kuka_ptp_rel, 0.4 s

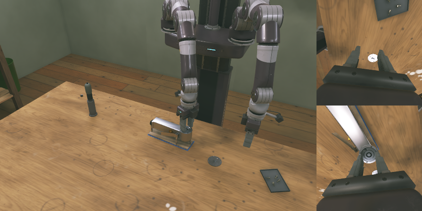R joints -35 74 9 66 0 32 -33, 456 83 108, -2 -1 -100, -92 38 1, 37. L joints 25 62 13 86 8 19 -117, 450 360 135, 2 -4 -100, 100 8 2, 52. Torso joints 858. Base. Camera 1333 418 861, -72 -40 -56, -48 88 -1

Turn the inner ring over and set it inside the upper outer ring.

R: PTP_REL {A1 0.01, A2 -3.85, A3 0.41, A4 2.93, A5 0.01, A6 0.52, A7 -0.02}
